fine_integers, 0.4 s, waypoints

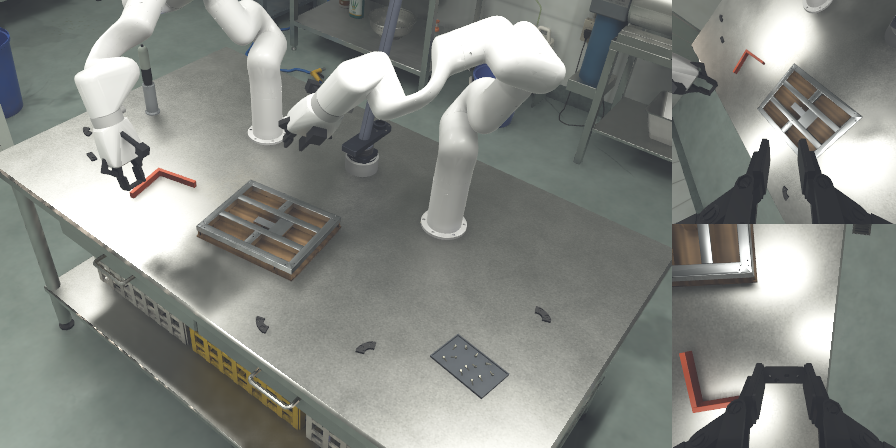R 599 -287 917, 0 33 -95, 100 8 3, 41. L 392 90 1100, -2 -58 -82, -74 56 -38, 30. Camera 1370 961 1989, -60 -46 -66, -63 78 3
59909,-28740,91720,-19624,-21304,-3595,4093,39206,9011,110023,11103,-25394,7943,2993

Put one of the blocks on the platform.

56200,-24231,98173,-21654,-13968,-4458,3198,41010,5887,105796,14119,-19052,9874,2965
